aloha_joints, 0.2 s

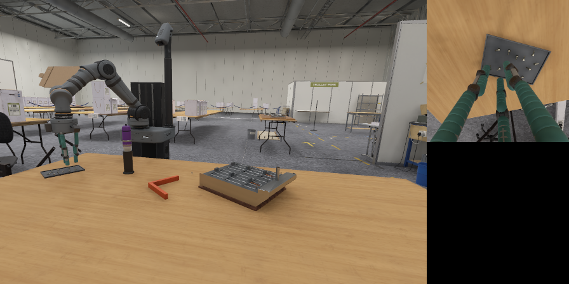R joints -34 61 33 100 -15 55 23, 526 -80 802, -1 0 -100, 90 43 -1, 34. Torso joints 634. Base. Camera 1300 749 1086, -96 -18 -19, -19 98 2
[-0.599, 1.062, 0.577, 1.754, -0.262, 0.960, 0.408, 0.26, 0.634, 0.000, 0.000, 0.000]

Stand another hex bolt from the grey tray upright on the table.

[-0.595, 1.053, 0.593, 1.738, -0.250, 0.947, 0.411, 0.26, 0.634, 0.000, 0.000, 0.000]
